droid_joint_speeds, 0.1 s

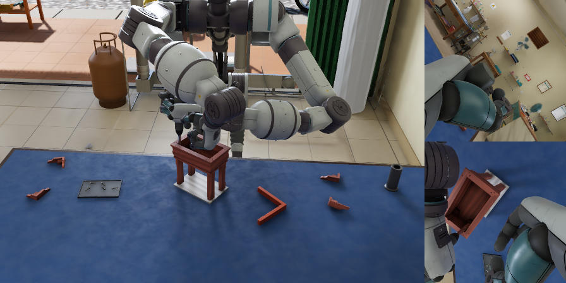R joints 132 5 -118 56 117 -115 -17, 732 -61 1089, -55 -79 -28, 1 33 -94, 2, tips 24 42 133, 27 75 135, 9 54 93. L joints 73 34 -59 113 127 -32 25, 535 -165 1088, -66 -75 2, -75 66 -3, 0, tips 48 -77 127, 30 -52 81, 8 -50 80. Torso joints 436. Base. Camera 1868 103 1803, -83 -6 -55, -7 100 0

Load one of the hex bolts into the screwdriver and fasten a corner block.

[0.00, 0.00, 0.00, 0.00, 0.00, 0.00, 0.00, 0.98, 0.000, 0.000, 0.000, 0.000, 0.000, 0.000, 0.000, 0.000, 0.000, 0.00, 0.00, 0.00, 0.00, 0.00, 0.00, 0.00, 1.00, 0.000, 0.000, 0.000, 0.000, 0.000, 0.000, 0.000, 0.000, 0.000, 0.000, 0.000, 0.000, 0.00]
